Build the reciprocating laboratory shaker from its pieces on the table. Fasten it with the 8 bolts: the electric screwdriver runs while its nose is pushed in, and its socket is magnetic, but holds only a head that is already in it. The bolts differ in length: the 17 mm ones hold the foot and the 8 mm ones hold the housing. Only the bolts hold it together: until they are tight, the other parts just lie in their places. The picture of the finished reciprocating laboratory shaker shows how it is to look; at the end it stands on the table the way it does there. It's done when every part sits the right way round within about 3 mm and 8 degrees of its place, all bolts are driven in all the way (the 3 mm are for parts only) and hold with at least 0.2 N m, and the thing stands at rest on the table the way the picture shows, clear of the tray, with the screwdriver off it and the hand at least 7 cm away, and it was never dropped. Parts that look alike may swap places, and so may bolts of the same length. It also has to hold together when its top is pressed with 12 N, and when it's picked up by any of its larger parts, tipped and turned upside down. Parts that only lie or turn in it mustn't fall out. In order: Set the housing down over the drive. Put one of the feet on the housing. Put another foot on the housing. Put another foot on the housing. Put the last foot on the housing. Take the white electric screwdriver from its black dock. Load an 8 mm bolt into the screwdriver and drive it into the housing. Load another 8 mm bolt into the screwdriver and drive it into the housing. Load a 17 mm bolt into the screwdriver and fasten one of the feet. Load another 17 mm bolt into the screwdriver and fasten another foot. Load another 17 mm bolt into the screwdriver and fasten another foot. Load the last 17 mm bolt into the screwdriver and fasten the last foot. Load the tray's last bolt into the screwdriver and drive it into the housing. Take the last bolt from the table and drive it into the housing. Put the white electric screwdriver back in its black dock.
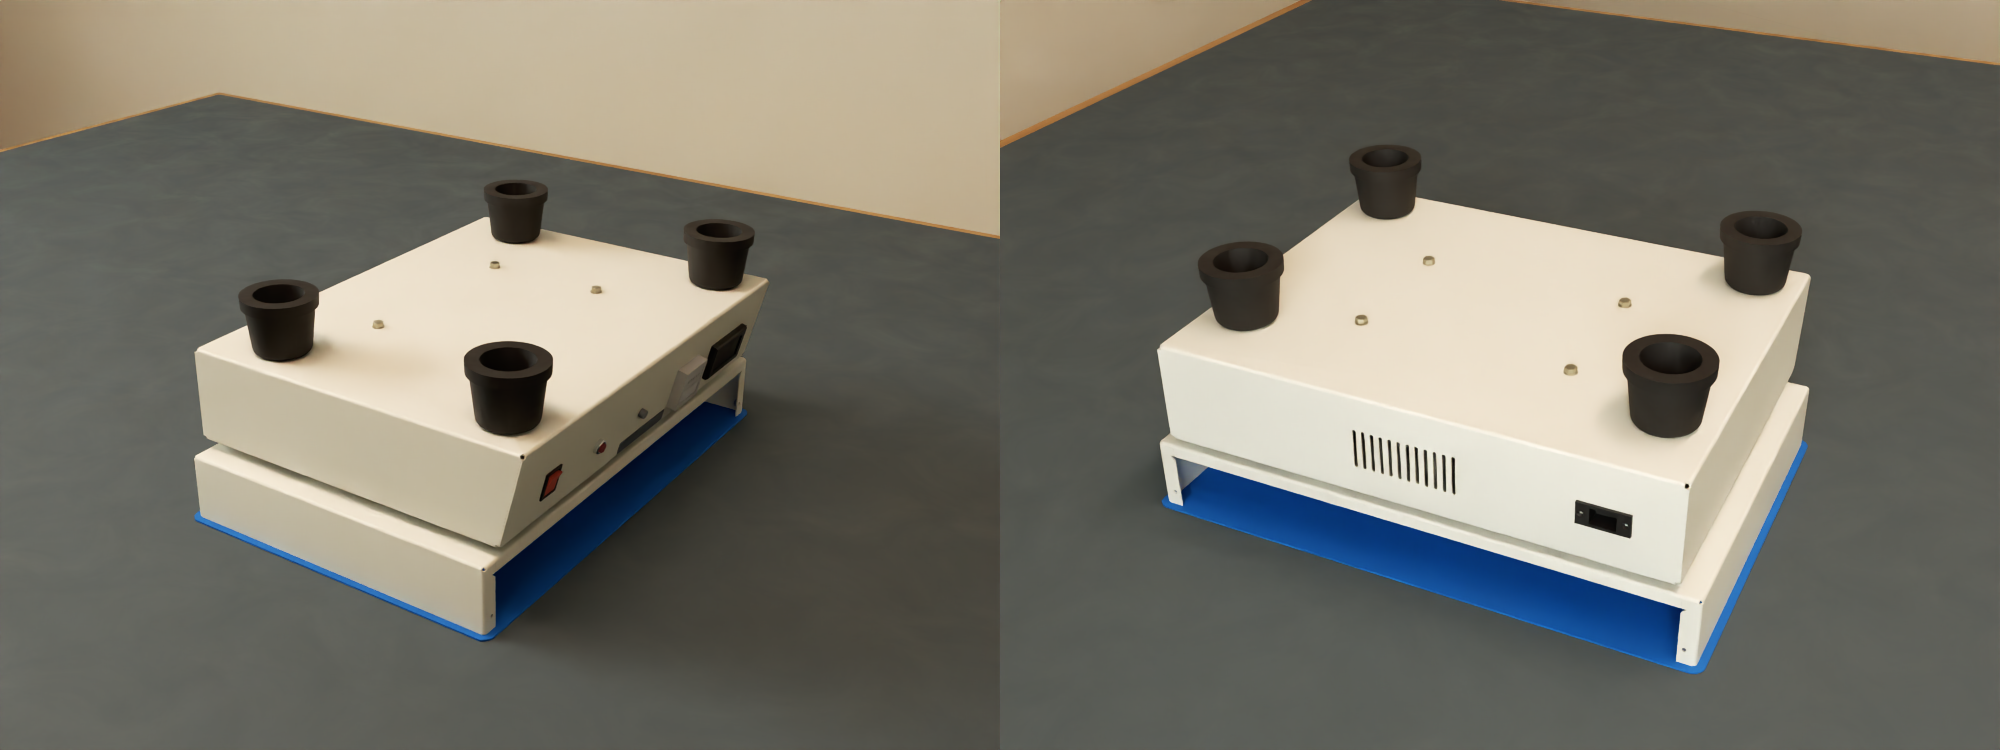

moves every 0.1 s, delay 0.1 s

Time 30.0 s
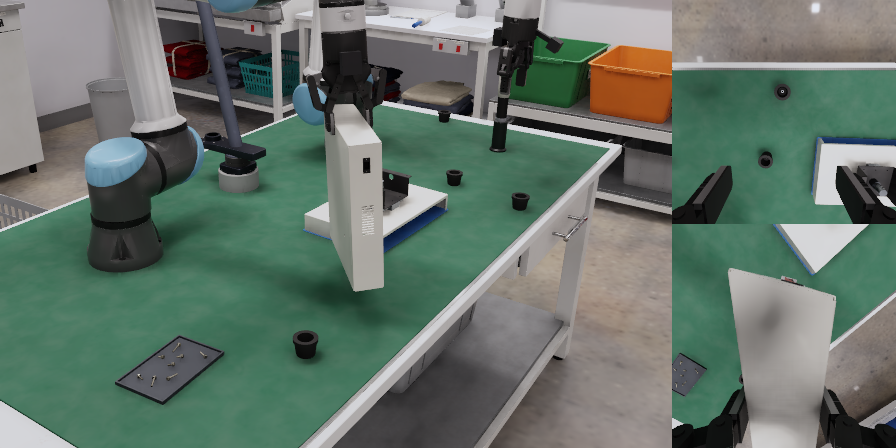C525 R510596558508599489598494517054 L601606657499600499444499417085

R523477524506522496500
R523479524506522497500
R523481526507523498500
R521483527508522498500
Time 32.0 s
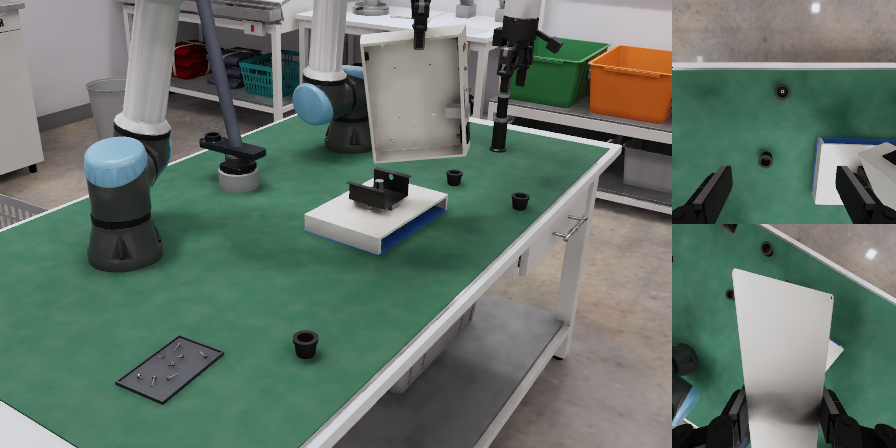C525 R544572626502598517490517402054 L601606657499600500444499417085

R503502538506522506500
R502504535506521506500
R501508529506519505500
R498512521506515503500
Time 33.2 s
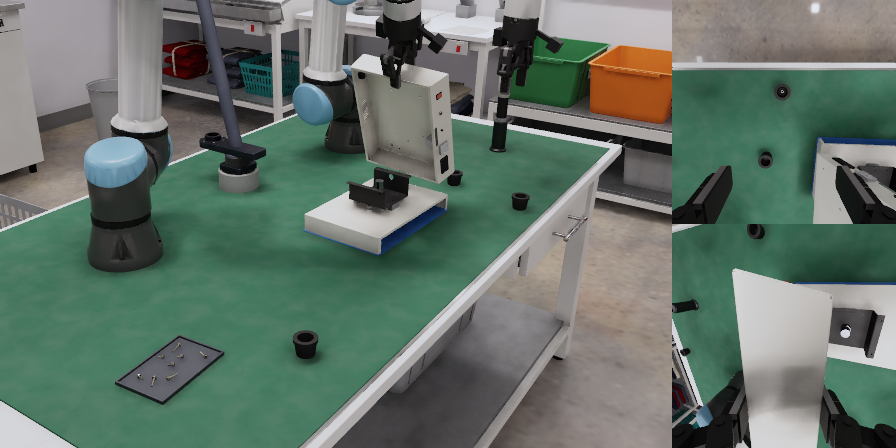C525 R537596639509590542445540426054 L601606657499600499444499417085

R496505495502499498500
R498501498
hold
hold
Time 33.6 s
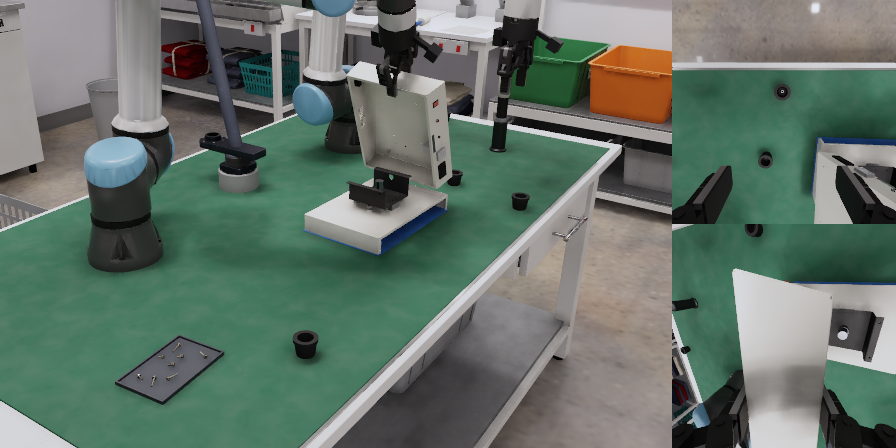C525 R536599638510589544447542427054 L601606657499600499444499417085

R500498500502501498500
hold
hold
hold
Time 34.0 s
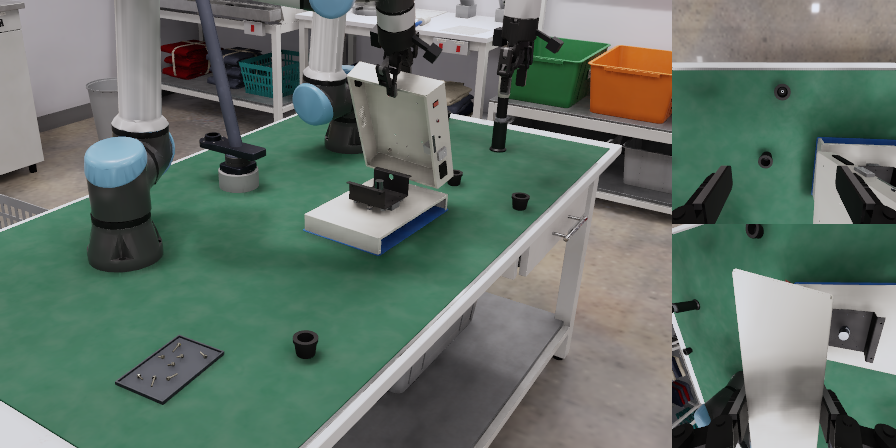C525 R536599638511589544446543427054 L601606657499600499444499417085

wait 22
R500498500502499499500
R499499498503499498500
R498502496
R496506494503501497500
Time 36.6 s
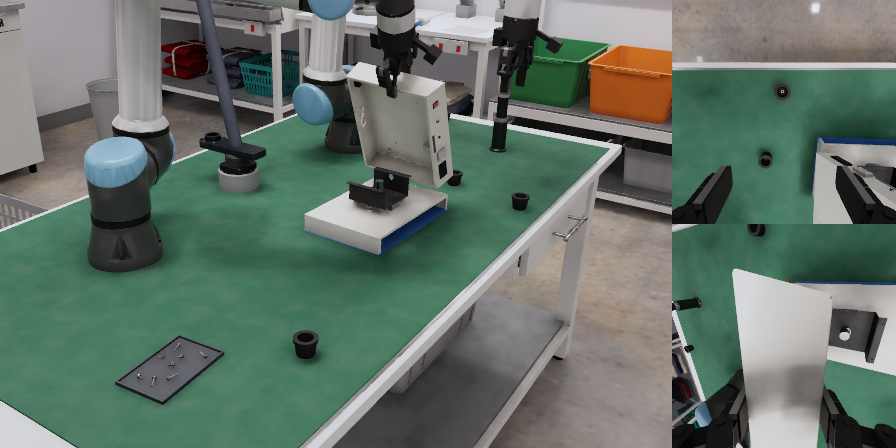C525 R535599637511588546447545428054 L601606657499600499444499417085

R494510493505500497500
R493512491506500496500
R493511490505500496500
R494510491505500496500
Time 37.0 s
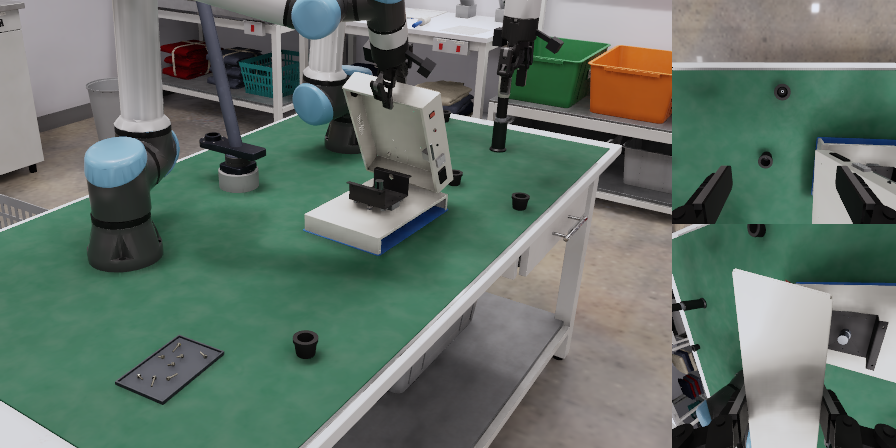C525 R533605634516585551449551431054 L601606657499600499444499417085

R495509492505500497500
R494509491505500497500
R492510490505500498500
R491511489505500498500
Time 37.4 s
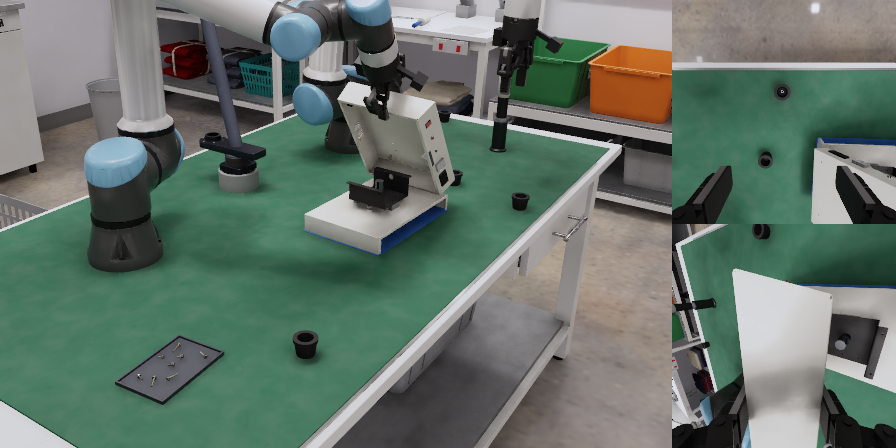C525 R530609630521579557453560435054 L601606657499600499444499417085

R490513487506500497500
R488515485508500496500
R487516484508500496500
R488517485508500496500
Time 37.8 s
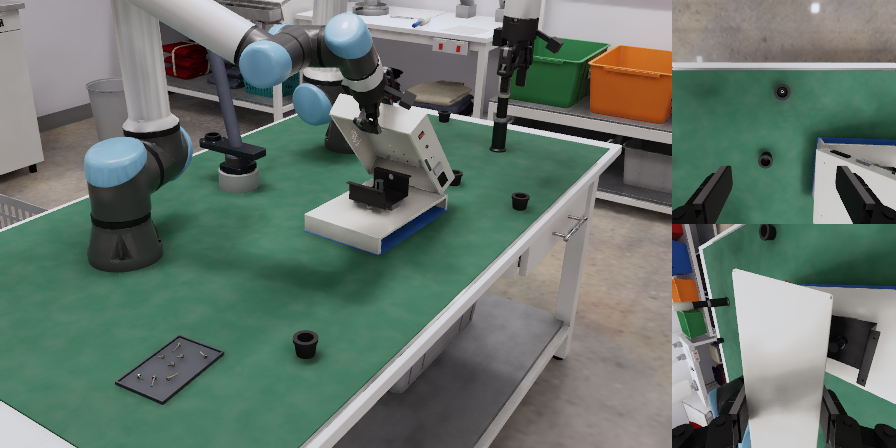C525 R526614624528570566459571443054 L601606657499600499444499417085

R488517485508500496500
R489519485509500496500
R490518486508500496500
R492517488507499497500
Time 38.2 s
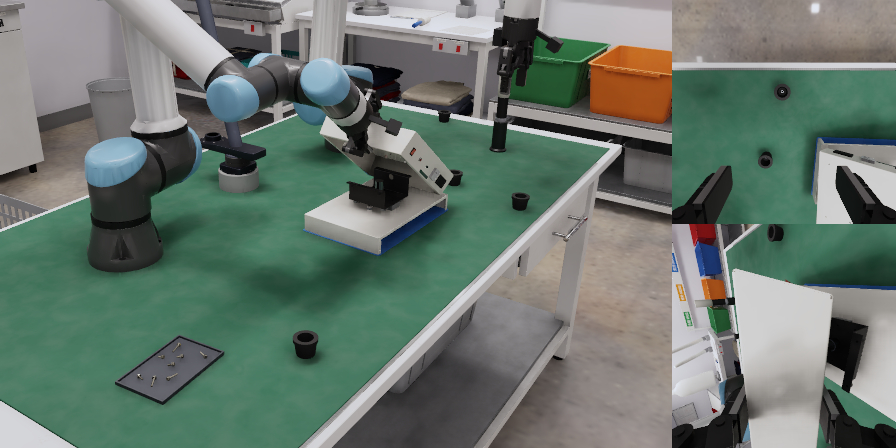C525 R521622617534556575467582454054 L601606657499600499444499417085

R494514491506499498500
R496510494504500499500
R498506497502500500500
R499503498
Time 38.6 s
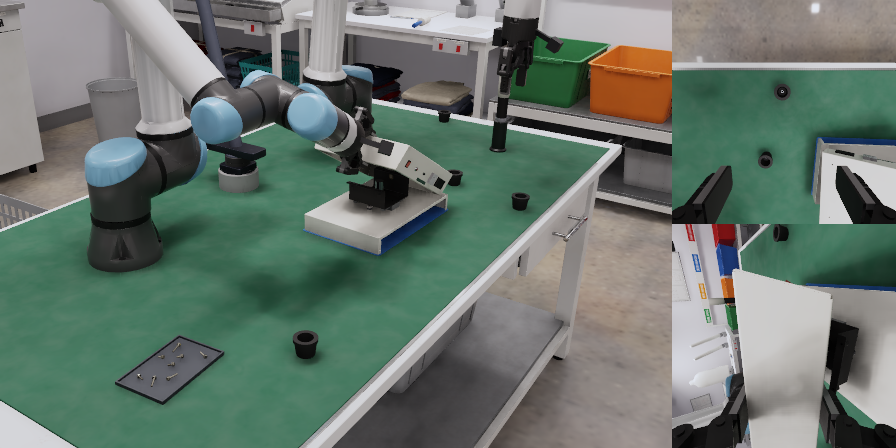C525 R518627613537548580472587460054 L601606657499600499444499417085

hold
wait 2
R500502500499500502531
hold
hold
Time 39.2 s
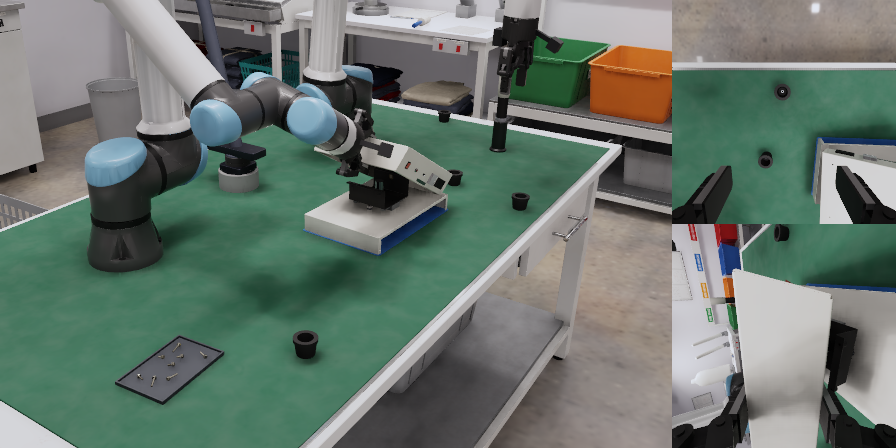C525 R518628613537547580472588461059 L601606657499600499444499417085

hold
hold
hold
hold
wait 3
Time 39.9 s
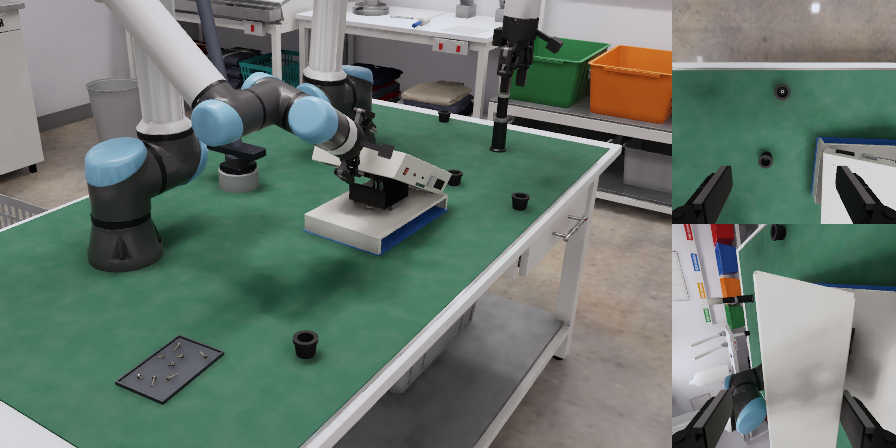C525 R518628613536548580471587460085 L601606657499600499444499417085

hold
R499502500
R498506499500501501500
R497512497
R495518495499500501500
R495521493
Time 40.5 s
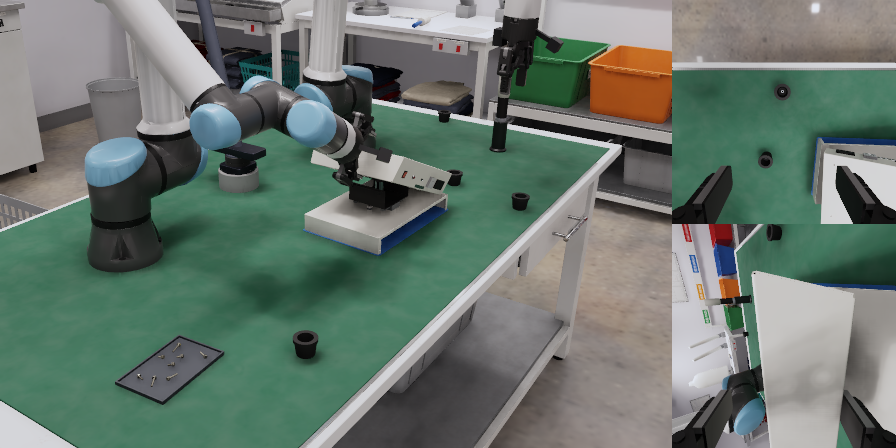C525 R517631613537549579470587460085 L601606657499600499444499417085

R495523493
R496524494
R496524495
R497523496
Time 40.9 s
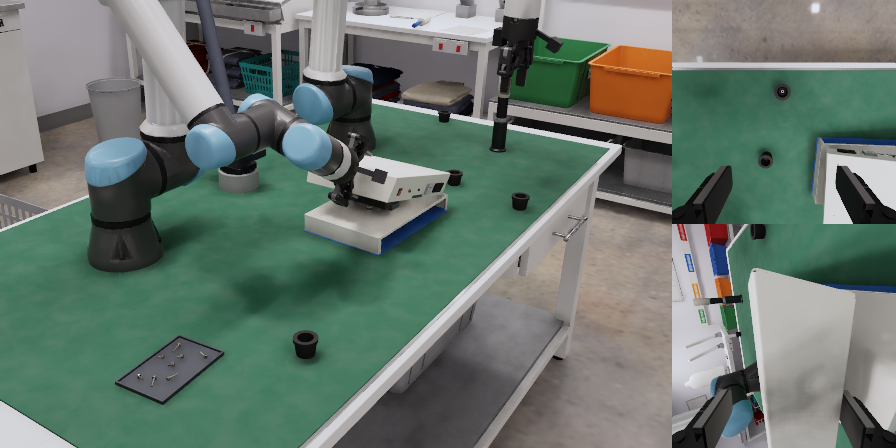C525 R515641610536549579470587460085 L601606657499600499444499417085

R498522497
R498518498
R498514498
R499510498
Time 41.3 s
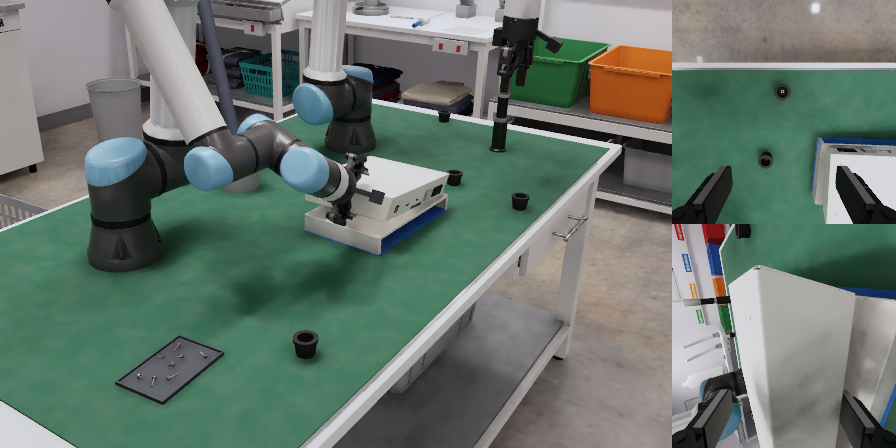C525 R514651608536549579470587460085 L601606657499600499444499417085

R500507499
R499504499
hold
R498500498
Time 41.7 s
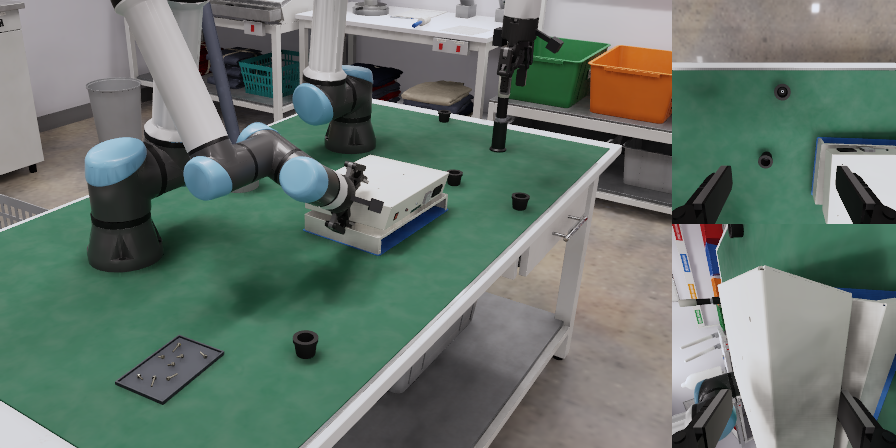C525 R514654608536549579470587460085 L601606657499600499444499417085

R497500496
R495500493
R494499492
R493500491
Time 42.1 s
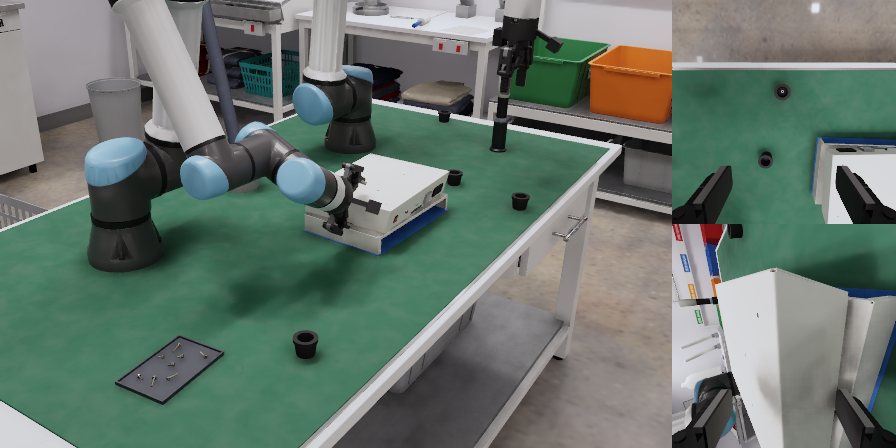C525 R513654606536549579470586460085 L601606657499600499444499417085

R493500490
R493500490
R494500493
R497500496
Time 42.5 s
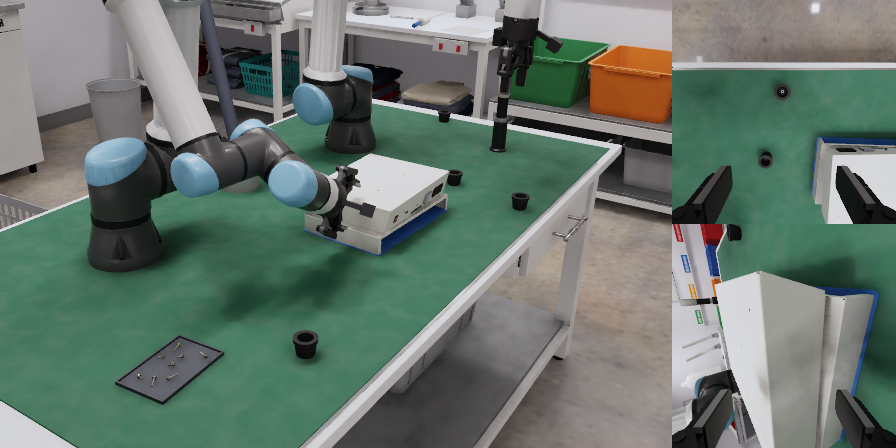C525 R510654602537549579470587460085 L601606657499600499444499417085

R499500499
hold
hold
hold
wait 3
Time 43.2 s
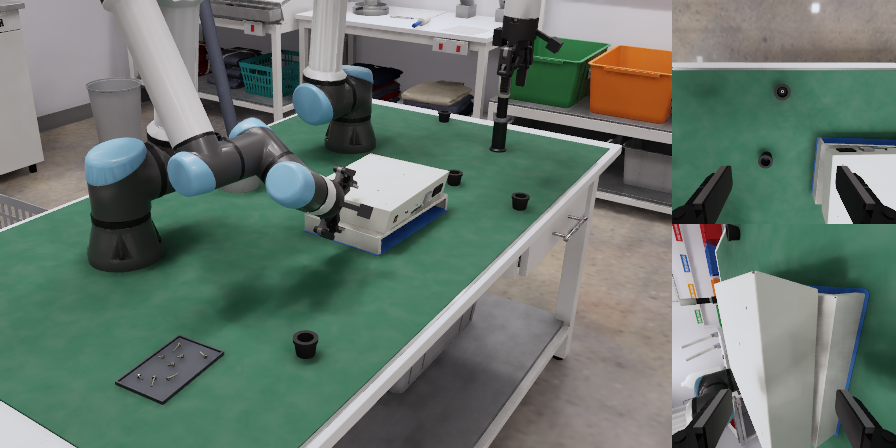C525 R509654601536549579470586460085 L601606657499600499444499417085

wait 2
R500498500 L498502500500502500500
R500494500 L495504501500505500500
R500488500 L490508502500511500500
R499482500498500499500 L484513503500517500500
R500480499495498498500 L478519503500522500500
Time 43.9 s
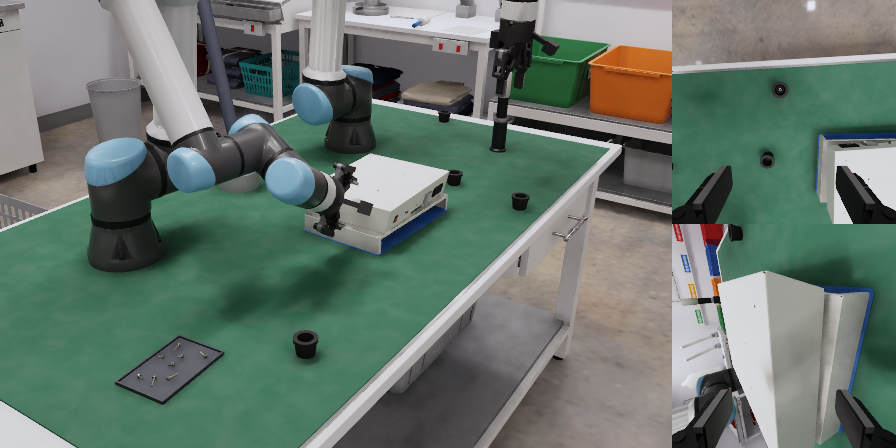C525 R509652601536549579470586460085 L599608658499600500437499422085

R500481499491495496500 L474522504500527500500
R500486499485491493500 L471524504500530499500
R500494498480487492500 L470524504500530499500
R500498497477485491500 L470523505500530500500
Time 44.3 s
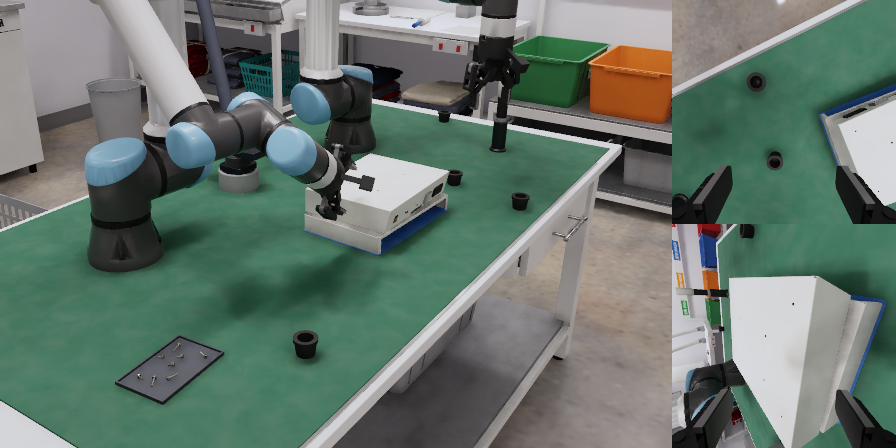C525 R508644600534558574479581446085 L587618659499600500412499453085

R499500497476483491500 L471524505500531500500
R499500497476481492500 L472524504500530500500
R499500497476480494500 L471524504500530500500
R499500497477479495500 L471523504500531500500
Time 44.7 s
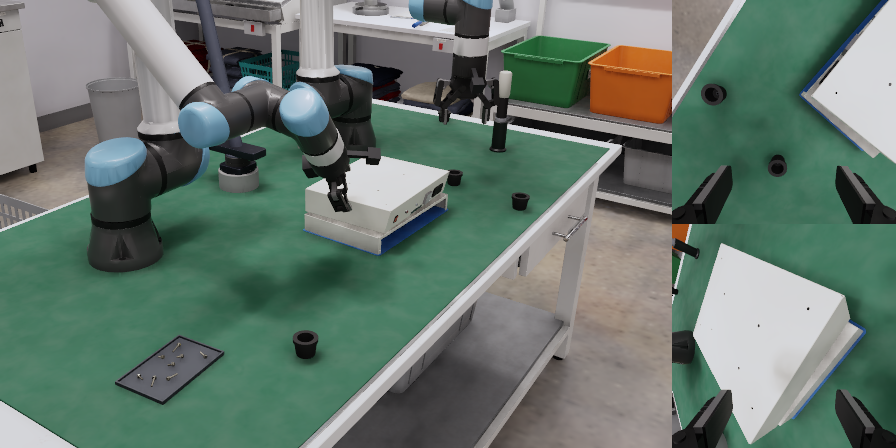C525 R508644599526577558508558419085 L575628661499600500400499498085

R499500496477478496500 L471524504500531500500
R498500496478477498500 L473523504500527500500
R498500497479477499500 L477519504500523501500
R498501497480476501500 L483514503500518501500
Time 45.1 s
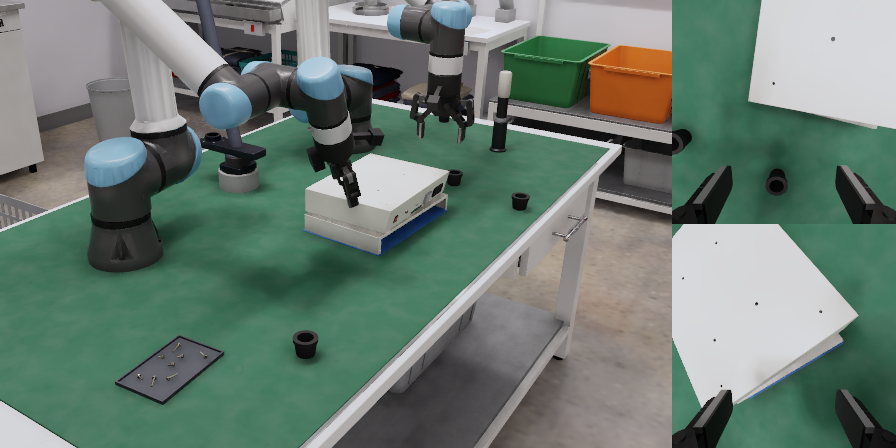C525 R508644597516592536540527413085 L562639663500600501409500542085

R498500496480476502500 L489509502499511500500
R498500497482477503500 L494505501499506500500
R499499498485480504500
R500500498489485504500
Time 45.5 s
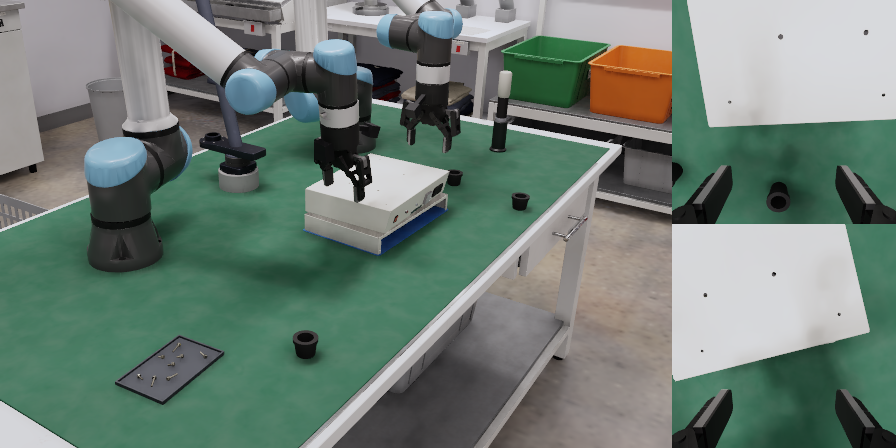C525 R507644596505599512570505428085 L557643663500600500419500559085

R500500499493491503500
R499500500496495502500
hold
hold
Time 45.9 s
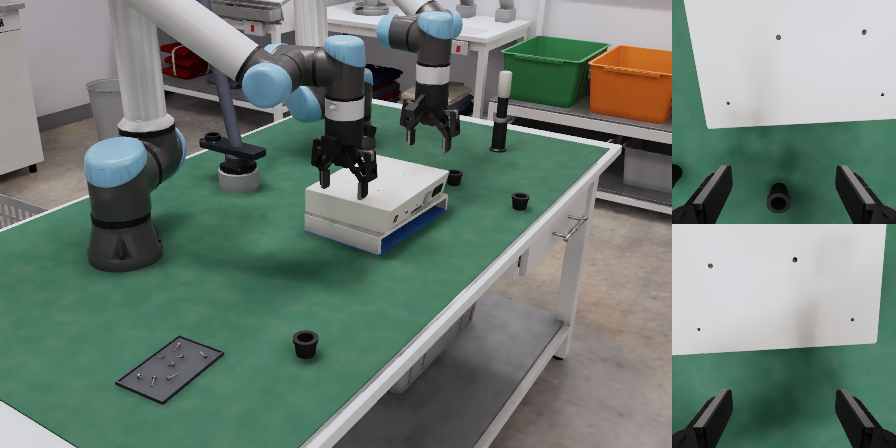C525 R506644595500600501581501441085 L557643663499600500420500559085

hold
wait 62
R501502501 L498502499
R503508503500498500500 L495507499500499500500
R505515505500497500500 L491514498500497500500
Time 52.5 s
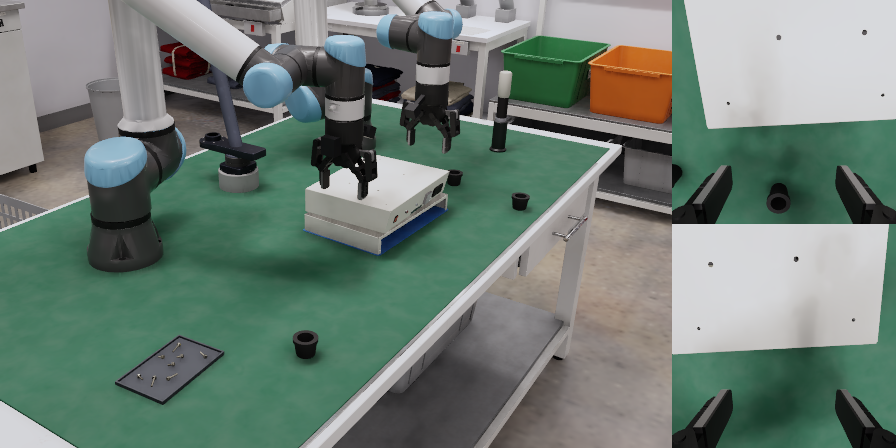C525 R507644595500600500581500441085 L556644663499600500420500559085

R506522507500497499500 L487521497500496500500
R506523508500497499500 L487524497500497500500
R504520506 L492521496
R502515504 L496516496
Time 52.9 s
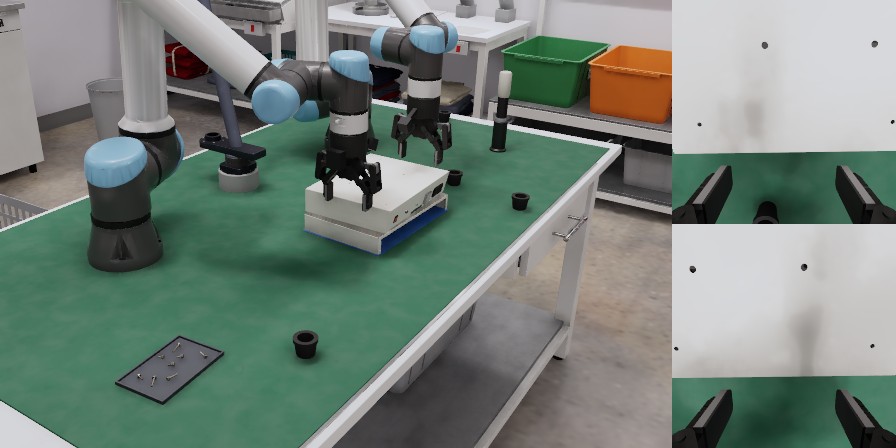C525 R509653598500600500583500445085 L551652662499600500417499556085

R502508504 L497509496
R503501503 L497502497
R502498502
R502497502 L499498498
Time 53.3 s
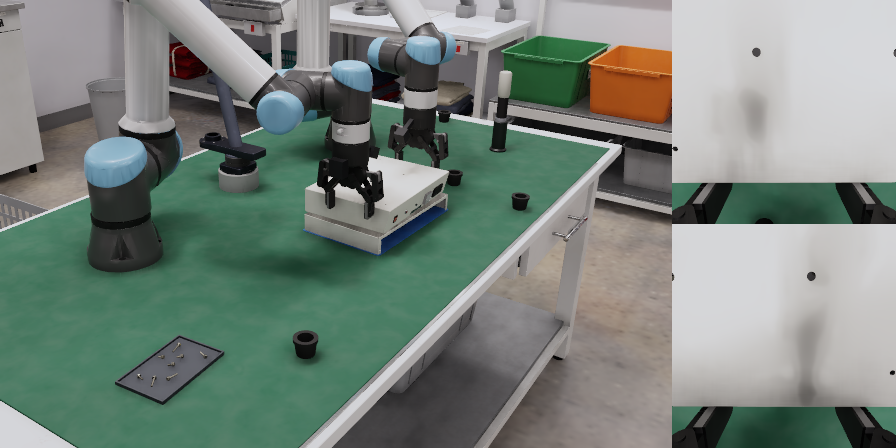C525 R510657600500600500584500445085 L550656661500600501417499555085

R502496502 L499496497
R502496502501501499500 L500496497500501500500
R502497503501502499500 L502496496500502500500
R502498504500503500500 L504497496500503500500
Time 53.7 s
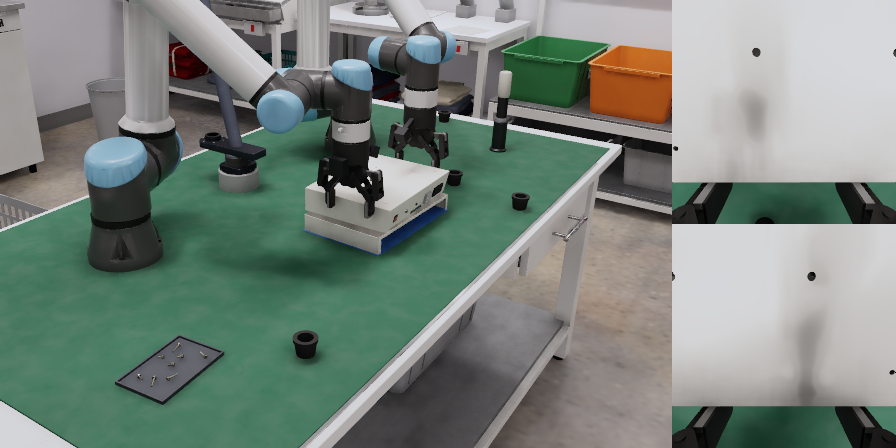C525 R510656600500600500583500445085 L550656661499600501417499556085

R502498504500503500500 L504498495499503500500
R502498503501503499500 L503499496499503500500
R502500503 L501500496
R502501502 L500501497
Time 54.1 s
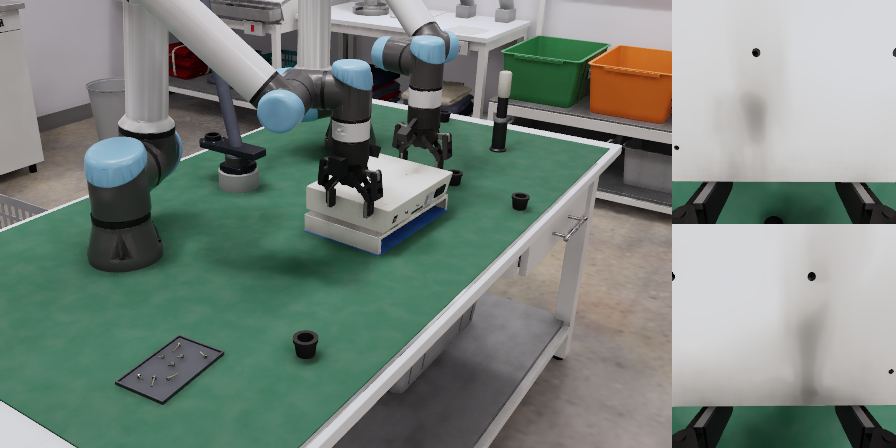C525 R510656600500600501581500441085 L553656660499600501419499559085

R502501502 L499502497
R502502503500500500500
L498502498500500500500
hold
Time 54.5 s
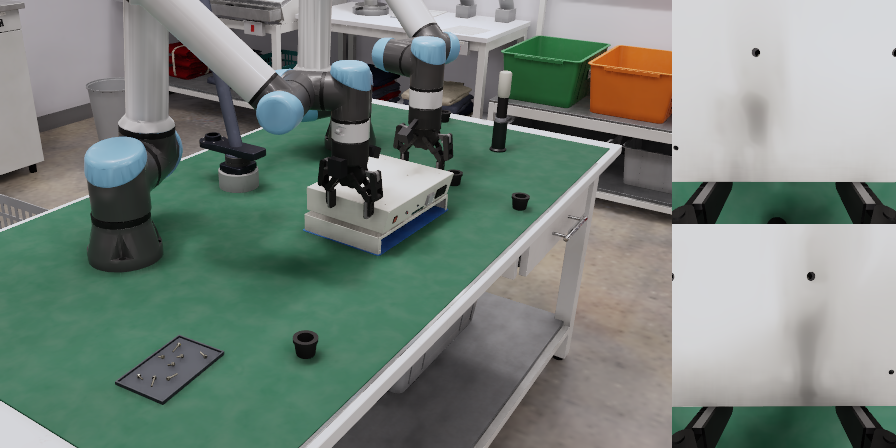C525 R510657600500600500581500441085 L553656659500600500420500559085

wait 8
R502501503
R502499503 L498499498
R502497503 L498497498
R501496503 L498497498
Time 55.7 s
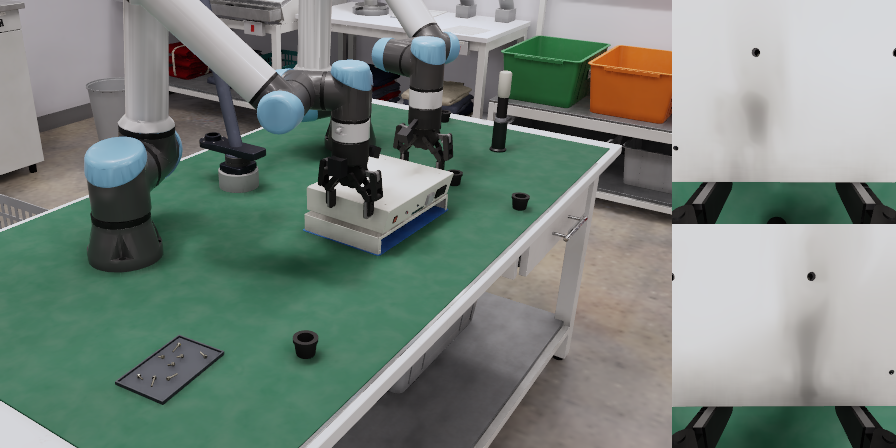C525 R510657600500600500581500441085 L553656660500600501419500559085

hold
R502500502 L498500498
R502502502 L498502498
R502501502 L498502498
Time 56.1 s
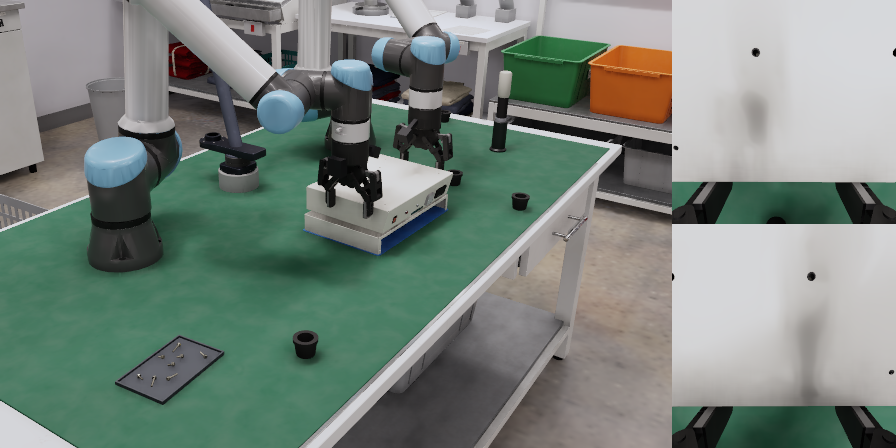C525 R510657601500600500581500441085 L553656660500600501420500559085

hold
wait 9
R501501501 L499501499
R498500498 L501502502
R497496495 L502497505
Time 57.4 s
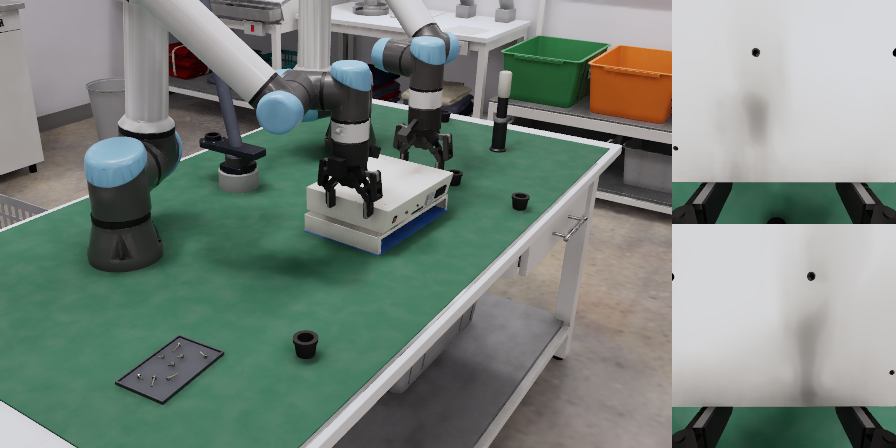C525 R510657601500600500581500441085 L553656660500600500420500559085

R497486495 L502486505
R498477497 L501477502
R499474499 L501473500
R499478500 L501477499
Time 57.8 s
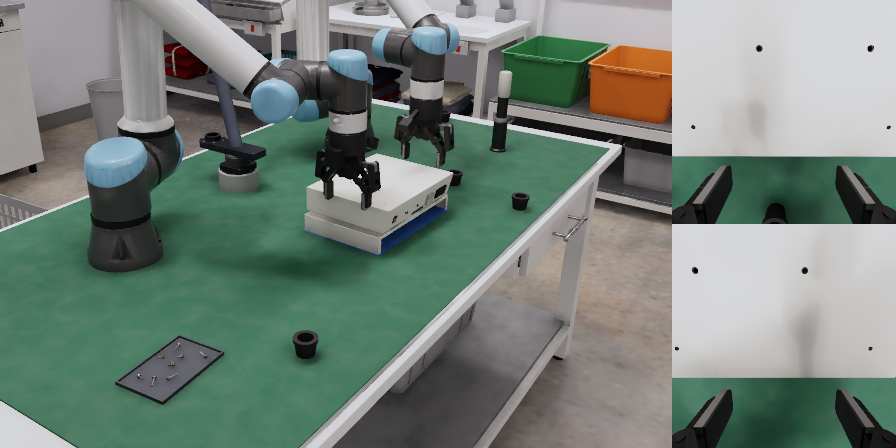C525 R508650599501600501581500441085 L554650661500600500419500559085

R499489501 L500489500
L500498500
hold
hold
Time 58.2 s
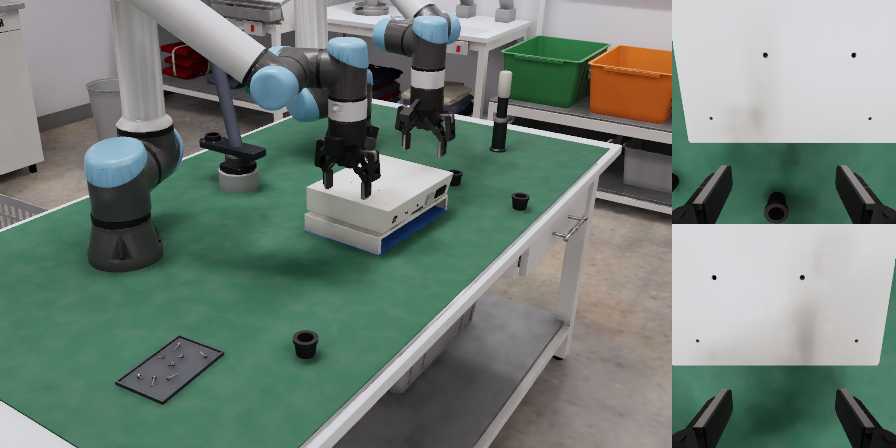C525 R508646599500600501581500441085 L554645661500600500419500559085

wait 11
R500500500500500500480 L500500500500500500480
R500500496 L504500499
R499500491 L509501498
R498501482 L519503496
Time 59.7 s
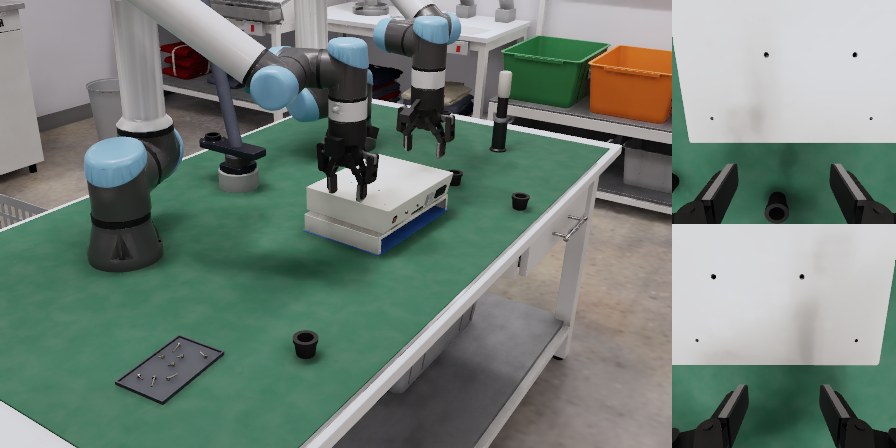C525 R508646598500600501581500441065 L554645661500600500419500559064

R496502472 L530505494
R494503463 L541507491
R493504456 L548508489
R492505451 L551508489
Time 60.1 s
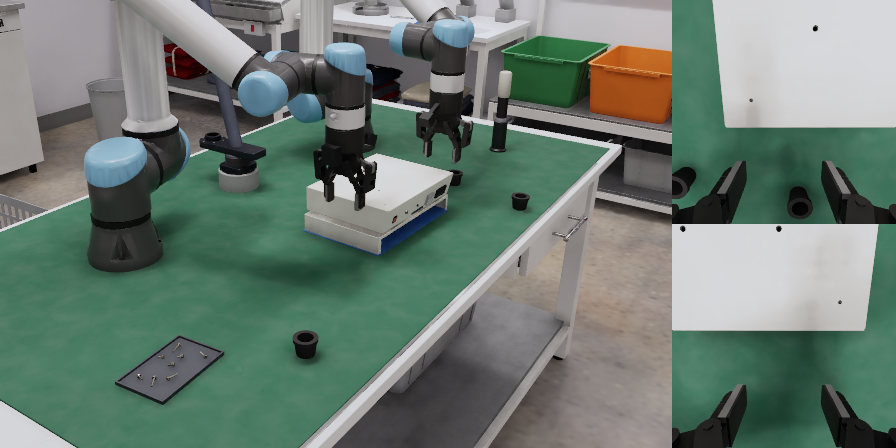C525 R507646587501600501581500441065 L567647658499600500419499559065

R491505450499501500500 L550508488
R490504450 L551508488
R491504451 L551508489
R491504451499500501500 L548507490
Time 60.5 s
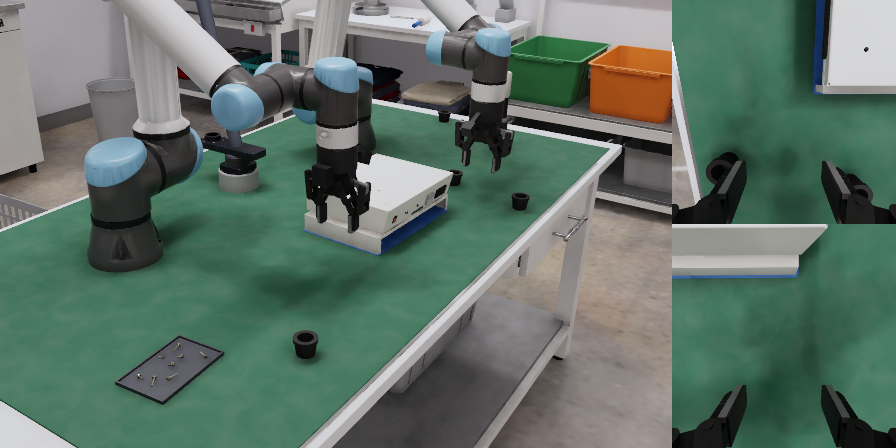C525 R503648565501600501580500440065 L589651653499600500420499559065

R492504452 L541507491
R493504452 L532505493
R493505451 L521503496
R493505452 L511501498
